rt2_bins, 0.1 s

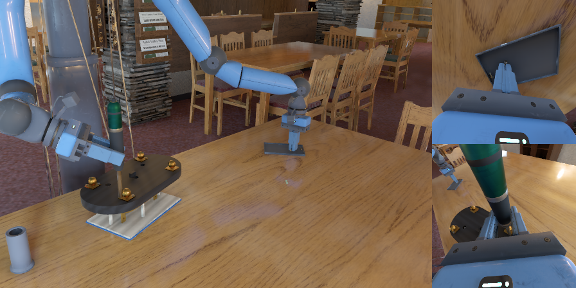R 527 -106 213, 38 82 -42, 90 -43 -1, 30. L 379 633 15, 1 0 -100, -94 -33 -1, 2. Base. Camera 1291 -403 573, -74 55 -38, 58 81 3

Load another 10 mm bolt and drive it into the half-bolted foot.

0 128 128 128 128 128 128 255 128 128 128 128 128 128 255 128 128 128
